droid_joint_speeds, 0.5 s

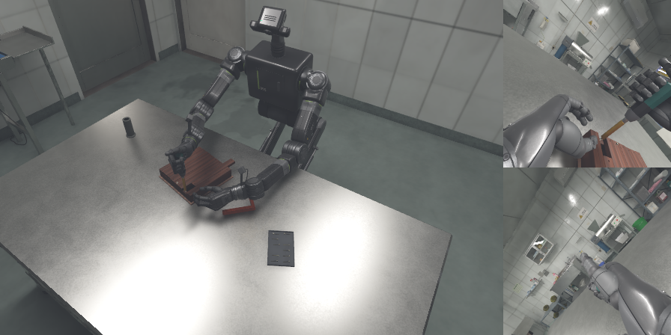R joints 65 7 -43 68 2 -21 126, 761 41 226, 47 88 1, 88 -47 3, 0, tips 66 95 80, 22 46 73, 5 44 73, -11 44 72, -29 45 73. L joints 55 7 -10 53 81 -47 12, 728 59 73, 9 -97 -21, -100 -9 0, 26, tips 15 -26 124, 23 -67 125, 6 -67 125, -10 -40 65, -22 -39 59. Torso joints 186. Base. Camera 1378 736 1059, -61 -40 -68, -56 83 1

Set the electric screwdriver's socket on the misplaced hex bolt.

[0.66, 0.36, -1.23, -0.24, 1.14, 0.84, 0.09, 1.00, 0.000, 0.000, 0.000, 0.000, 0.000, 0.000, 0.000, 0.000, 0.000, 0.000, 0.000, 0.000, 0.000, -0.002, -0.002, 0.00, 0.00, 0.00, 0.00, 0.00, 0.00, 0.00, 0.73, 0.000, 0.000, 0.000, 0.000, 0.000, 0.000, 0.000, 0.000, 0.000, 0.000, 0.000, 0.000, 0.000, 0.000, 0.000, 0.000, 0.000, 0.000, 0.000]
